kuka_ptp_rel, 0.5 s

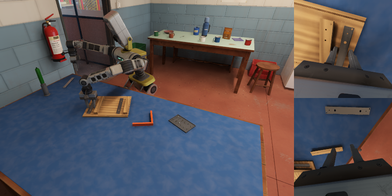R joints 105 52 -84 103 -76 105 84, 421 -230 153, 0 1 -100, -50 -87 -1, 45. L joints 113 30 -126 80 -64 71 86, 523 193 23, -1 -1 -100, 72 -69 0, 35. Torso joints 231. Base. Camera 873 1196 734, -56 -62 -55, -74 67 -1

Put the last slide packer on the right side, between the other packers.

R: PTP_REL {A1 -0.01, A2 -0.02, A3 -0.01, A4 -0.07, A5 -0.01, A6 0.00, A7 -0.06}
L: PTP_REL {A1 4.36, A2 -3.40, A3 4.02, A4 0.30, A5 4.88, A6 5.60, A7 5.69}
L: GRIP(37.3)
